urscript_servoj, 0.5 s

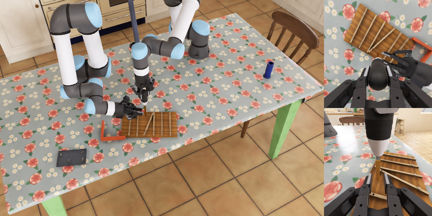R joints -20 14 147 139 26 66, 449 -191 827, 16 90 -41, 99 -17 1, 26. L joints 45 28 78 107 92 52, 456 -153 955, 5 0 -100, 12 -99 0, 35. Camera 1603 -565 2151, -62 28 -73, 42 91 -1
servoj([-0.3533, 0.2509, 2.5632, 2.4279, 0.4527, 1.1476]) # right
rq_move(177) # right
servoj([0.7867, 0.4923, 1.3528, 1.8752, 1.6111, 0.9051]) # left
rq_move(149) # left

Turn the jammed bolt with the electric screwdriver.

servoj([-0.3531, 0.2505, 2.5635, 2.4293, 0.4530, 1.1492]) # right
servoj([0.7822, 0.4858, 1.3653, 1.8905, 1.5975, 0.5808]) # left
rq_move(179) # left
